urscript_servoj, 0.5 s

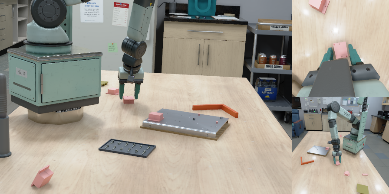R joints -62 56 19 129 -29 -10 -48, -10 345 32, -31 18 -93, 51 86 0, 51. Camera 1439 -890 502, -71 66 -24, 67 74 4
servoj([-1.0830, 0.9815, 0.3376, 2.2507, -0.4988, -0.1700, -0.8437])
rq_move(117)

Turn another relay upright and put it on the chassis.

servoj([-1.0850, 1.0236, 0.3248, 2.2300, -0.5071, -0.1917, -0.8539])
rq_move(176)
